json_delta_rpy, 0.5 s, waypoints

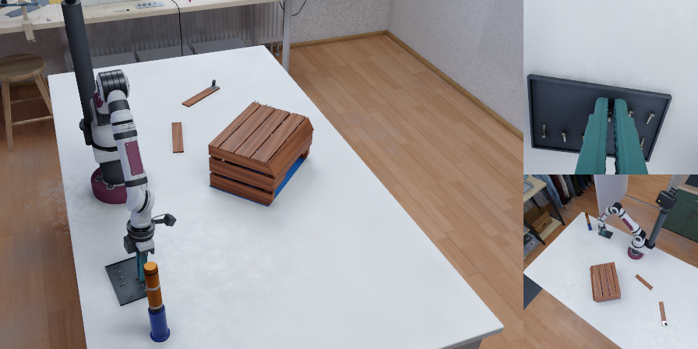R -6 -412 21, -10 -2 -99, 19 -98 0, 6. Camera -82 -1475 1144, 28 74 -61, 94 -35 2

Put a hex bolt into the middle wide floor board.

{"arm": {"position": {"x": -0.2, "y": 0.7, "z": 7.1}, "rotation": {"roll": 0.0, "pitch": 0.1, "yaw": 0.0}, "grip": 0.00}}
